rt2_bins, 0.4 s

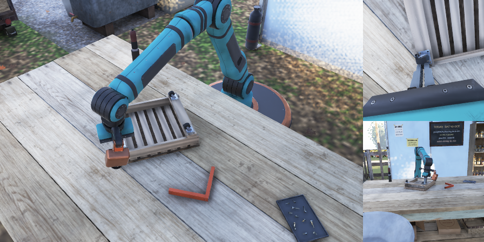R 884 77 84, -9 -15 -98, -88 48 0, 6. Base. Camera 1261 757 889, -52 -52 -68, -69 72 -1

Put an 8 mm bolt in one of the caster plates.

0 128 128 125 128 128 128 247 128 128 128
